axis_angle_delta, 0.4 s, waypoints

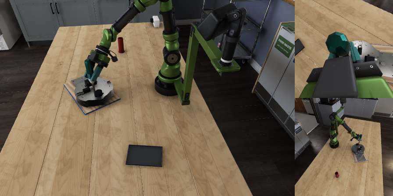R 416 102 182, 50 50 -71, 71 -71 0, 38. Camera 250 957 765, -9 -75 -65, -99 13 0

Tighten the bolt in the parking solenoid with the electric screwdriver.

position: -0.1 0.0 -0.5; rotation: -0.71 0.69 0.13 0.2; gripper: 2.8
